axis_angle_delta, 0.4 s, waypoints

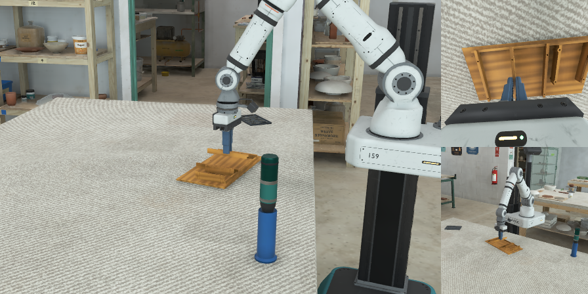R 194 -483 814, 0 1 -100, 100 -5 0, 5. Base. Camera 1741 105 1335, -89 -35 -30, -37 93 1

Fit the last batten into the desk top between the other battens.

position: -0.1 -0.3 -1.7; rotation: -0.99 0.13 0.02 0.5; gripper: 0.6
base: 0.0 0.0 0.0
